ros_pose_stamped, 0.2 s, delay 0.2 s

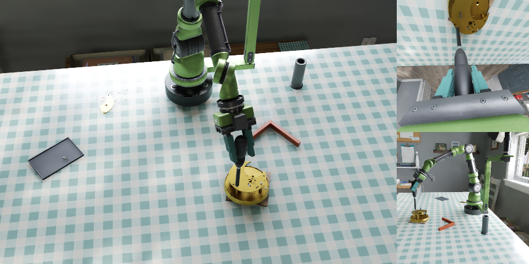R 482 95 987, 55 16 -82, -28 96 0, 39. Camera 1229 -98 1974, -64 7 -76, 11 99 0
pose: {position: {x: 0.4823, y: 0.0948, z: 0.9865}, orientation: {x: -0.136, y: 0.944, z: 0.043, w: 0.297}}
gripper: {position: 0.0392}

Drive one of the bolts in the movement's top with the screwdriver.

pose: {position: {x: 0.4817, y: 0.0959, z: 0.9843}, orientation: {x: -0.136, y: 0.944, z: 0.043, w: 0.296}}
gripper: {position: 0.0291}
